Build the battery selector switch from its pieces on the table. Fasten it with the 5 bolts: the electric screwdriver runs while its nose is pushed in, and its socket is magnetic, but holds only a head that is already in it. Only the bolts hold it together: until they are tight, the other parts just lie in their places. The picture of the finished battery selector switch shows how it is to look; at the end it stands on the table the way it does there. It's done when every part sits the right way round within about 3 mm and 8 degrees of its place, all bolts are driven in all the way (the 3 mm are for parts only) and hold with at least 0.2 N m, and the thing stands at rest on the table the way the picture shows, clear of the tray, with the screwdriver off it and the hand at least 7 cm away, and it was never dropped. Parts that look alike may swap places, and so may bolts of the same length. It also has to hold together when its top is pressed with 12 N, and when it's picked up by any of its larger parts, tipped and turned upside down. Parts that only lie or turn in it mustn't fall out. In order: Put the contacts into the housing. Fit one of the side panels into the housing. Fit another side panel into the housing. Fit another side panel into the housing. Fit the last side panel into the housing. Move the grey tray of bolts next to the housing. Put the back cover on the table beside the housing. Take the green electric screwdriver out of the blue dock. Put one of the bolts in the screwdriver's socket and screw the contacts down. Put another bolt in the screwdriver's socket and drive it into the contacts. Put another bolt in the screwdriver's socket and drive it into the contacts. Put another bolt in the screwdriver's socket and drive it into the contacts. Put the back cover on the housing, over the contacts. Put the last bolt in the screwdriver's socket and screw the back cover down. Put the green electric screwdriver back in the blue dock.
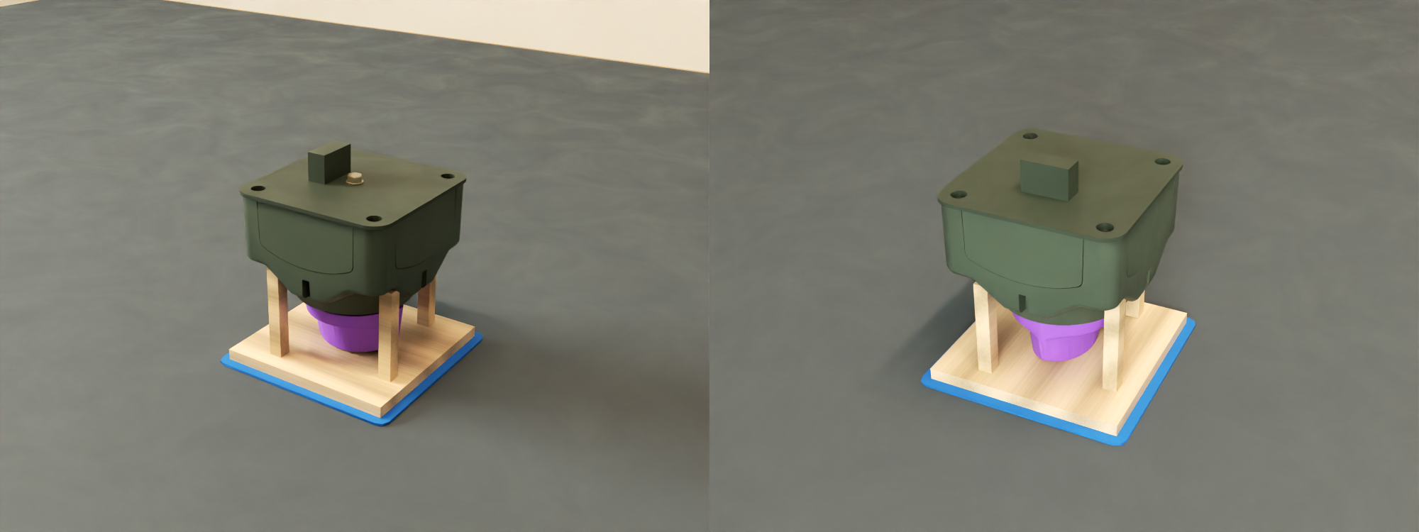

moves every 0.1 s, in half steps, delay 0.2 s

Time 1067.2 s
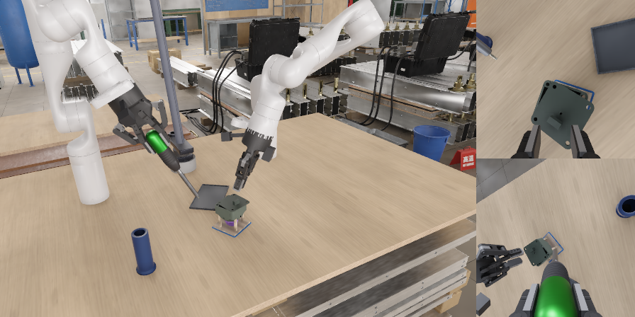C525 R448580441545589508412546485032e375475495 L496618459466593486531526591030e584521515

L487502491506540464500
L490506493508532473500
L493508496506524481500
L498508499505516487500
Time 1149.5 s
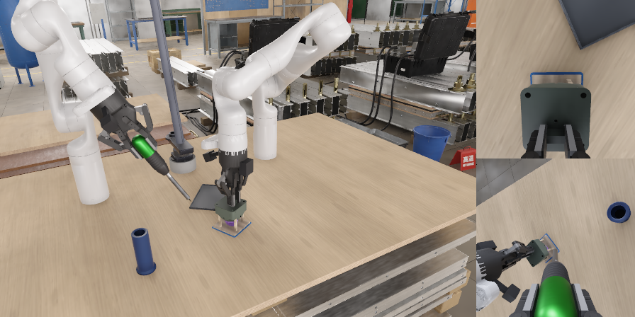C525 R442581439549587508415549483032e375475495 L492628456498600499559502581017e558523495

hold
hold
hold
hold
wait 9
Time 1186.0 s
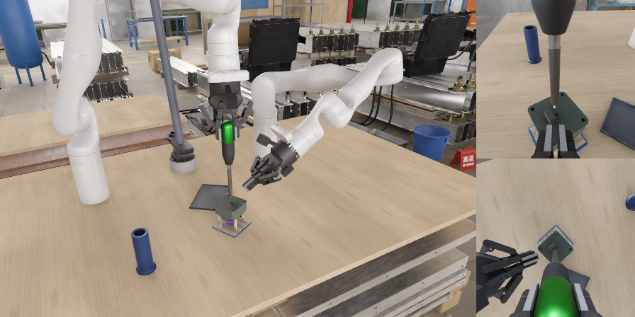C525 R490581458500600498402500480032e417485484 L502621463423555467461500592003e619559542

hold
R500504500 L494506499
R501508503 L488512496
R498510504 L482520495
R498508504 L481524494
R499508502 L484522496
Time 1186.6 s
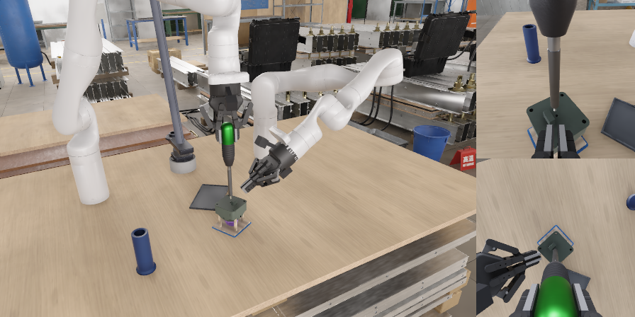C525 R490583458500600498402500480032e417485484 L500623462423555467461500592003e618559539

R500506500 L492518498
R500506500 L496512498
R500504500 L497510501
R500502500 L500506500
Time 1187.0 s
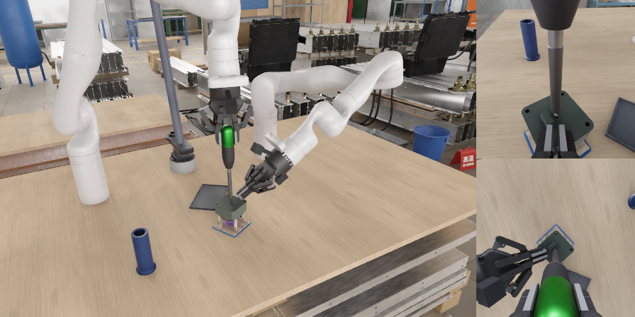C525 R490585458500600498402500480032e417485484 L498627461423555467461500592003e617561536

R498500499 L500506500
R498502499 L500508500
R500502500 L499506502501500498497
hold
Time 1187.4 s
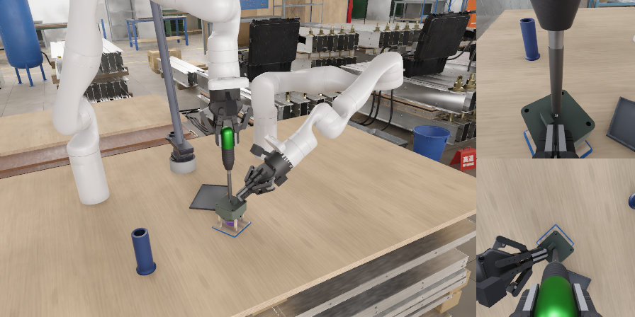C525 R489586458500600498402500480032e418485484 L498628461423554467461500592002e617561535

R502502501 L501506503
R500504500
R500504500
R500502500
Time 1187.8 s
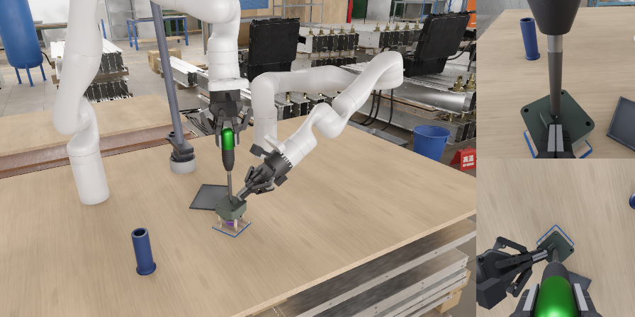C525 R489587458500600498402500480032e418486484 L497628461423555467461501592000e617561535

hold
hold
hold
hold
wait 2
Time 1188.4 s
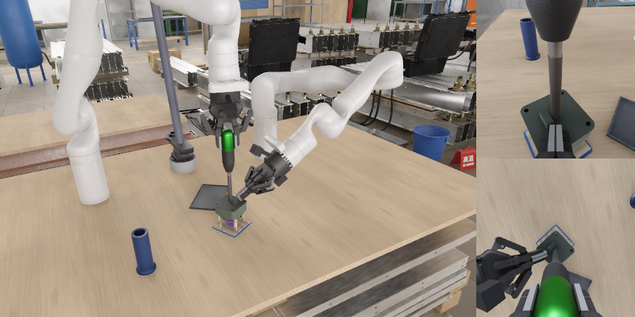C525 R489587458500600498402500480032e418486484 L497628461423554467461501592000e617561535

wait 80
R500500500
R500504500
R498506499
R498506499
R500508500
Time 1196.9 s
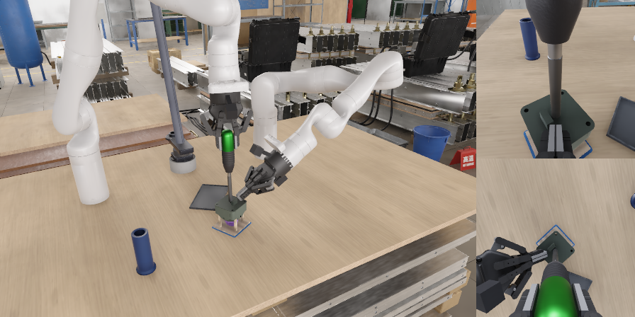C525 R489588458500600498402500480032e418486484 L497628461423554467461501592000e617561535

R500510500
hold
R500508500
hold
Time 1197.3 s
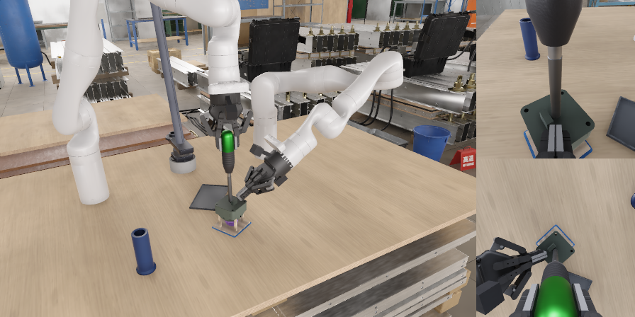C525 R489588458500600498402500480032e418486484 L497628461423554467461501592000e617561535

R500510500
hold
hold
hold
hold
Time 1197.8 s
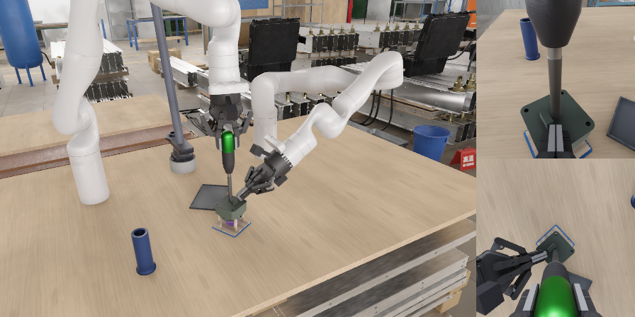C525 R490588458500600498402500480032e418486484 L497628461423554467461501592000e617561535

hold
hold
hold
hold
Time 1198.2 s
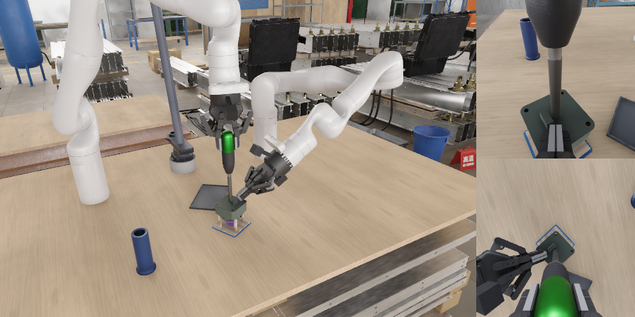C525 R490588458500600498402500480032e418486484 L497628461423554467461501592000e617561535

hold
hold
hold
hold
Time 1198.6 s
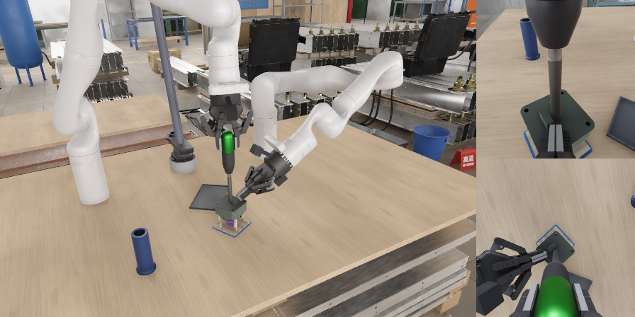C525 R490588458500600498402500480032e418486484 L497628461423554467461501592000e617561535

hold
hold
hold
hold
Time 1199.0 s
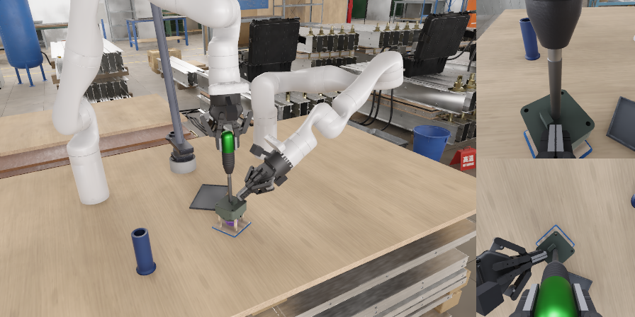C525 R490588458500600498402500480032e418486484 L497628461423555467461501592000e617561535

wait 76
R500508500
R499510502
hold
hold
hold
R500510500
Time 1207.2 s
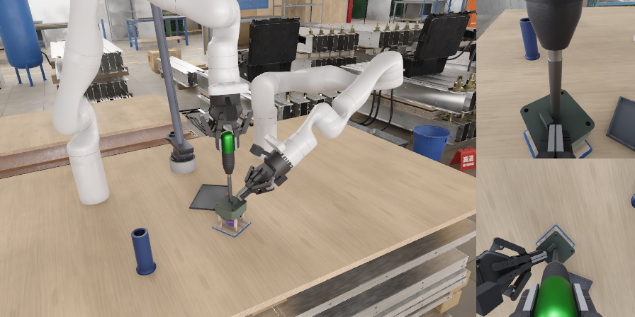C525 R489588458500600497402500480032e418486484 L497628461423555467461501592000e617561535

hold
hold
hold
R500510500
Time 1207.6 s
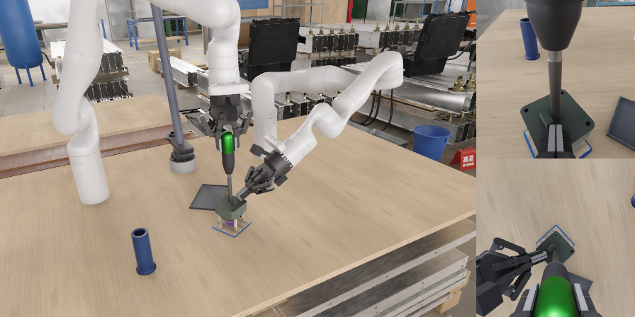C525 R489589458500600498402500480032e418486484 L497628461423555467461501592000e617561535

hold
R500510500
R500510500
hold
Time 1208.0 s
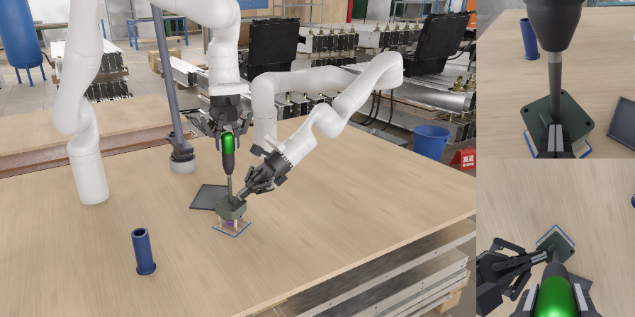C525 R489589458500600498402500480032e418486484 L497628461423555467461501592000e617561535

hold
R500510500
hold
R500510500
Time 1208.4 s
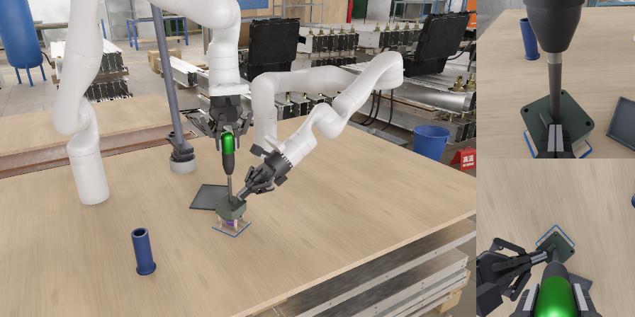C525 R490589458500600498402500480032e418486484 L497628461423555467461501592000e617561535

R500510500
hold
R500510500
hold
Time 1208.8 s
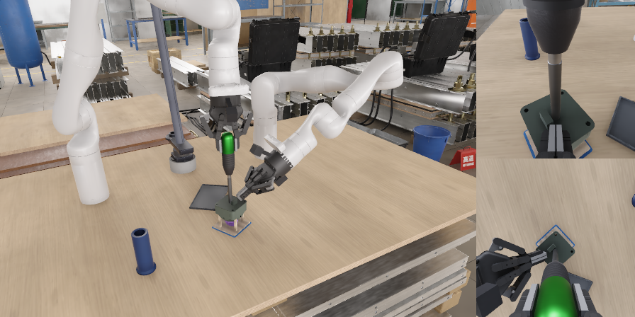C525 R490589458500600498402500480032e418486484 L497628461423555467461501592000e617561535

hold
hold
hold
hold
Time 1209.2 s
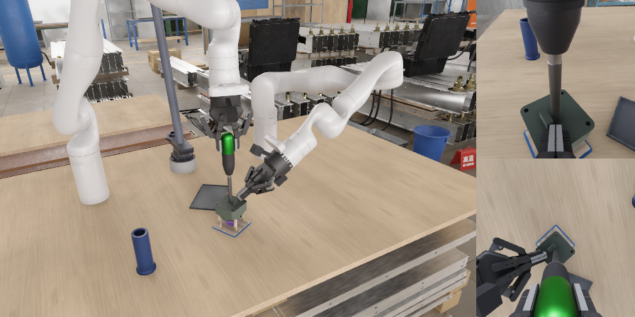C525 R490589458500600498402500480032e418486484 L497628461423555467461501592000e617561535

hold
hold
hold
hold
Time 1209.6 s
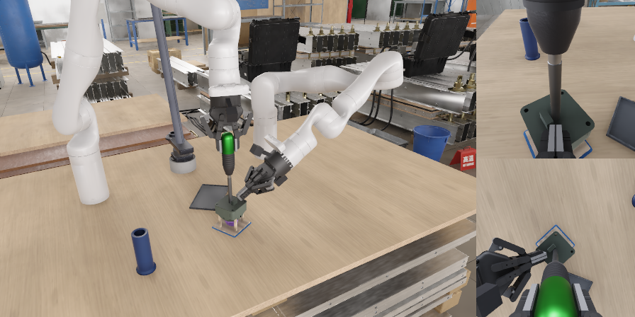C525 R490589458500600498402500480032e418486484 L497628461423555467461501592000e617561535

hold
hold
hold
hold
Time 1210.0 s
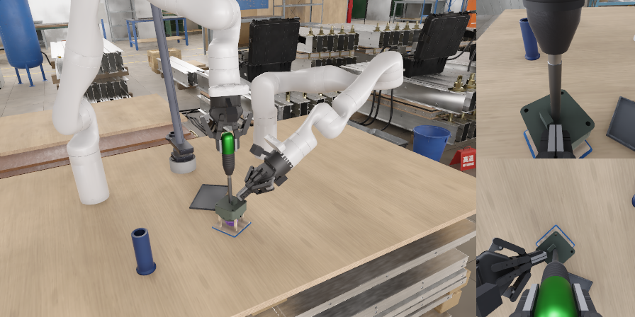C525 R490589458500600498402500480032e418486484 L497628461423555467461501592000e617561535

hold
hold
hold
hold
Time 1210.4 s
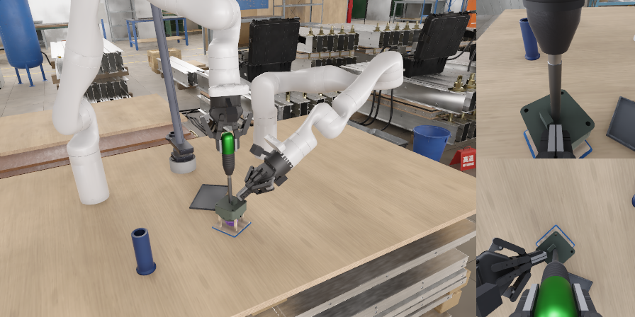C525 R490589458500600498402500480032e418486484 L497628461423555467461501592000e617561535

hold
hold
hold
hold
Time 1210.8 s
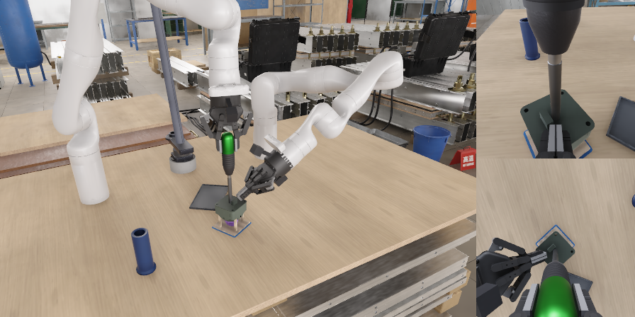C525 R490589458500600498402500480032e418486484 L497628461423555467461501592000e617561535

hold
hold
hold
hold
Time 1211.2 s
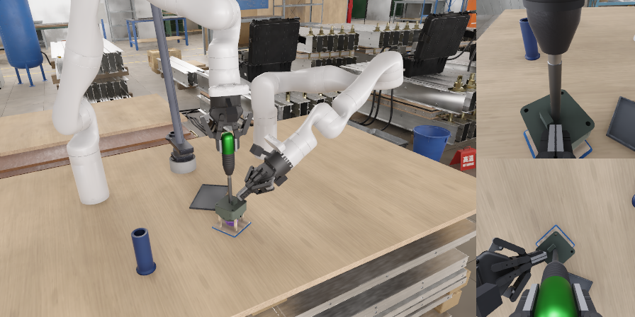C525 R490589458500600498402500480032e418486484 L497628461423555467461501592000e617561535

hold
hold
hold
hold
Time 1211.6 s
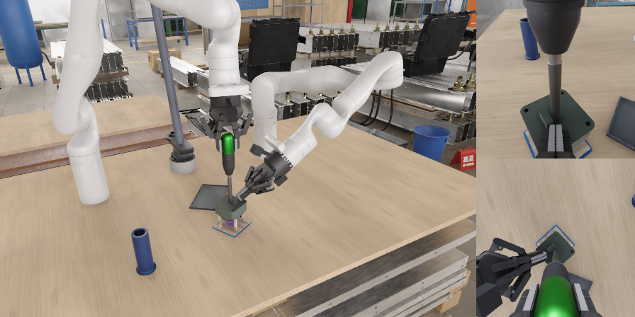C525 R490589458500600498402500480032e418486484 L497628461423555467461501592000e617561535

hold
hold
hold
hold
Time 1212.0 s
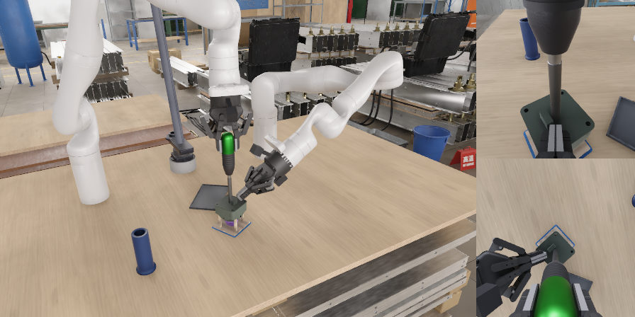C525 R490589458500600498402500480032e418486484 L497628461423555467461501592000e617561535

hold
hold
hold
hold
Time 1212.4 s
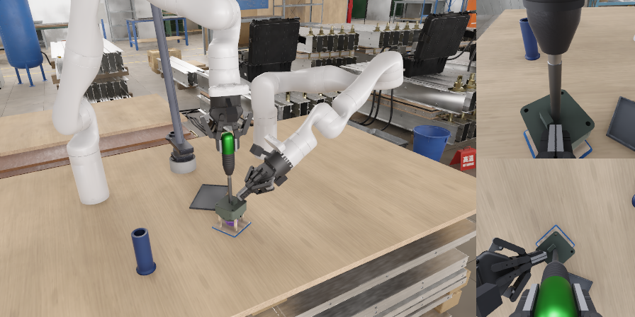C525 R490589458500600498402500480032e418486484 L497628461423555467461501592000e617561535

hold
hold
hold
hold
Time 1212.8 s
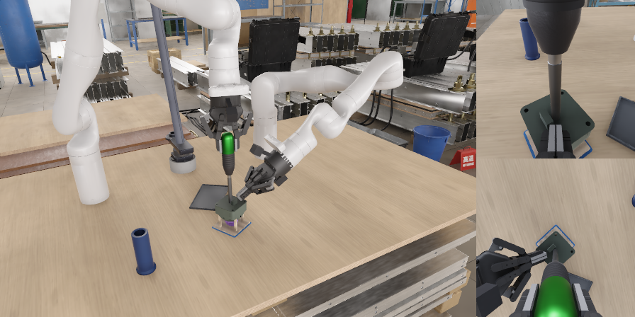C525 R490589458500600498402500480032e418486484 L497628461423555467461501592000e617561535

hold
hold
hold
hold
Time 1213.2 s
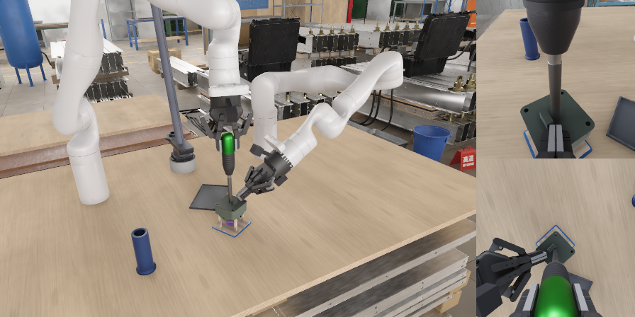C525 R490589458500600498402500480032e418486484 L497628461423555467461501592000e617561535

hold
hold
hold
hold
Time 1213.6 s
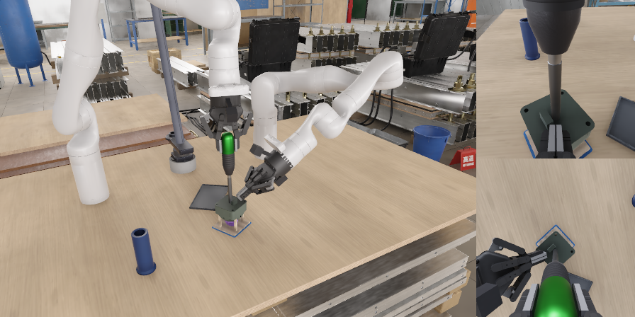C525 R490589458500600498402500480032e418486484 L497628461423555467461501592000e617561535

hold
hold
hold
hold
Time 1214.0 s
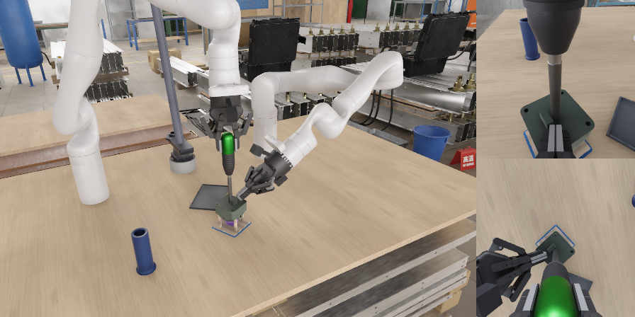C525 R490589458500600498402500480032e418486484 L497628461423555467461501592000e617561535

hold
hold
hold
hold
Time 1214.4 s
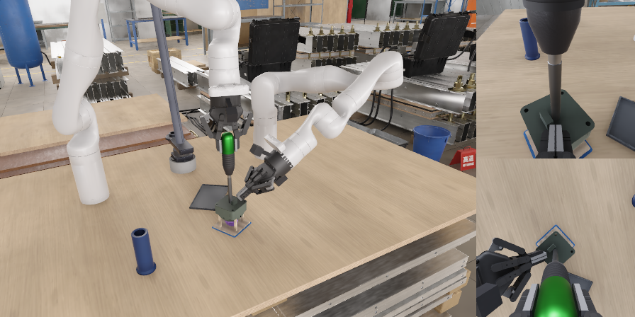C525 R490589458500600498402500480032e418486484 L497628461423555467461501592000e617561535

hold
hold
hold
hold
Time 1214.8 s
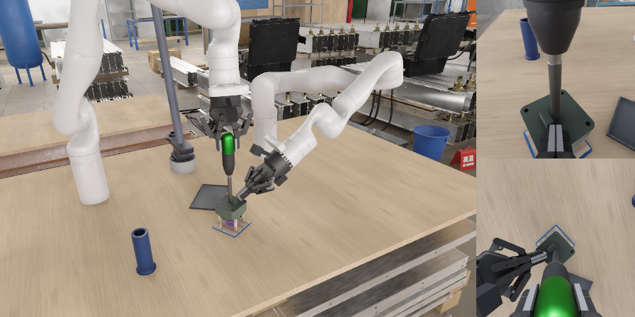C525 R490589458500600498402500480032e418486484 L497628461423555467461501592000e617561535

hold
hold
hold
hold
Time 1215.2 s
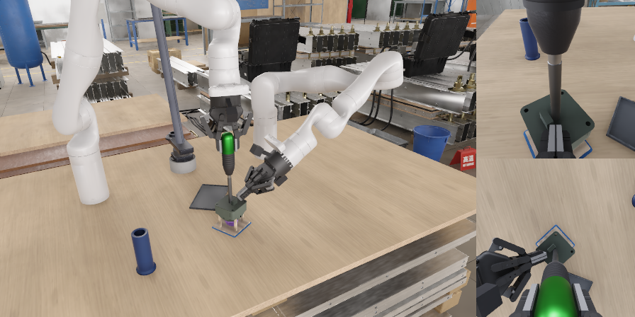C525 R490589458500600498402500480032e418486484 L497628461423555467461501592000e617561535

hold
hold
hold
hold
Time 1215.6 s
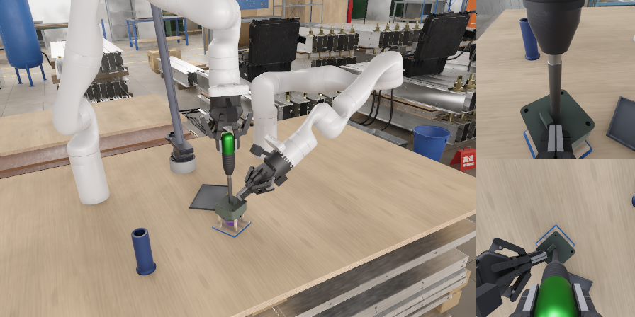C525 R490589458500600498402500480032e418486484 L497628461423555467461501592000e617561535

hold
hold
hold
hold
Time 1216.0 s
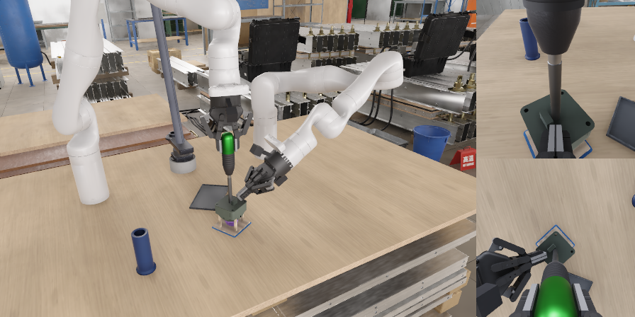C525 R490589458500600498402500480032e418486484 L497628461423555467461501592000e617561535

hold
hold
hold
hold
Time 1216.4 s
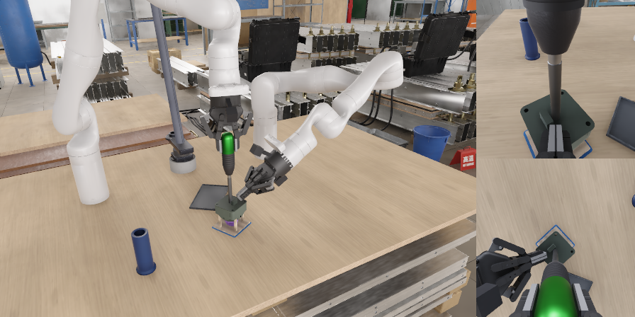C525 R490589458500600498402500480032e418486484 L497628461423555467461501592000e617561535

hold
hold
hold
hold
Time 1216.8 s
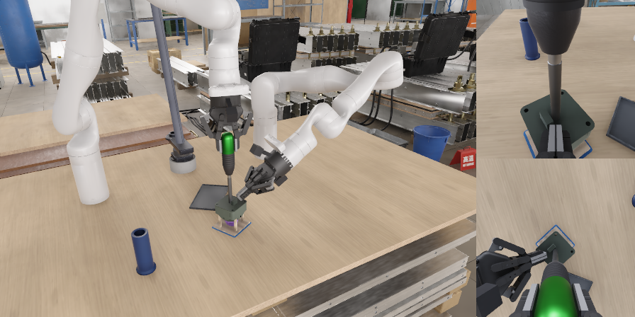C525 R490589458500600498402500480032e418486484 L497628461423555467461501592000e617561535

hold
hold
hold
hold
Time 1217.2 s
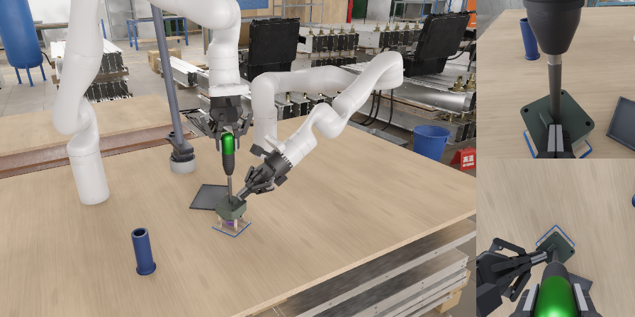C525 R490589458500600498402500480032e418486484 L497628461423555467461501592000e617561535

hold
hold
hold
hold
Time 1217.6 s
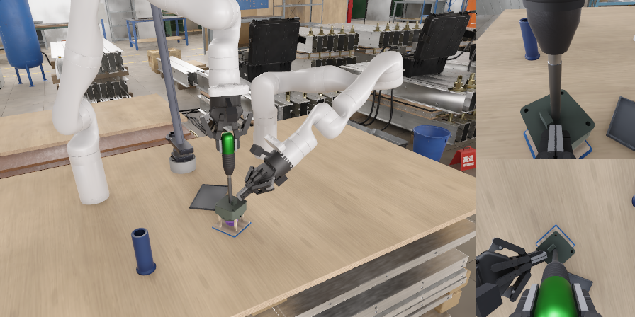C525 R490589458500600498402500480032e418486484 L497628461423555467461501592000e617561535

hold
hold
hold
hold
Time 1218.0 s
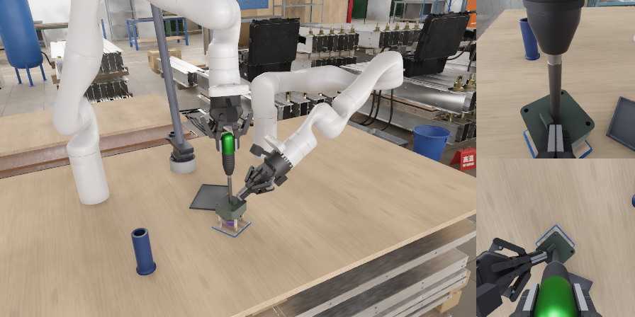C525 R490589458500600498402500480032e418486484 L497628461423555467461501592000e617561535

hold
hold
R499506502
R499500502
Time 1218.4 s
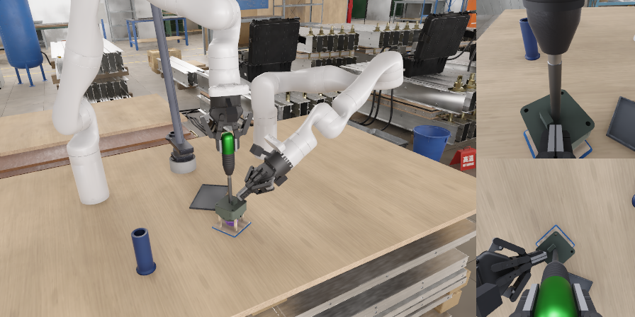C525 R490589458500600498402500480032e418486484 L497628461423555467461501592000e617561535

R499492502
R497484501
R497472501
R497458501 L500506500500500500504
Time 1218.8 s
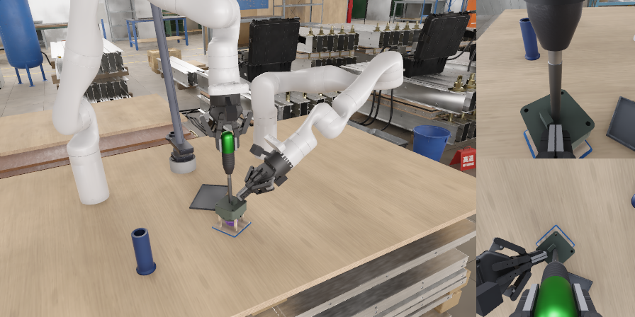C525 R489588458501600497402500480032e418485484 L497628461423554467461501592000e617561535

R500456500 L502504501
R493454492 L502498501
R479454480 L503490504
R458460464 L507480504e503494511
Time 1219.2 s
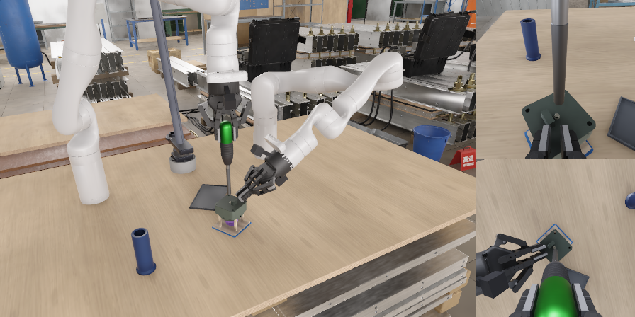C525 R489581458500600498402500480032e416485484 L498628461423554467461501592009e617561536

R443468451 L512470504
R432476441 L516466509500500500540
R427482438 L526460514500500500540
R426482439 L545462522500500500530
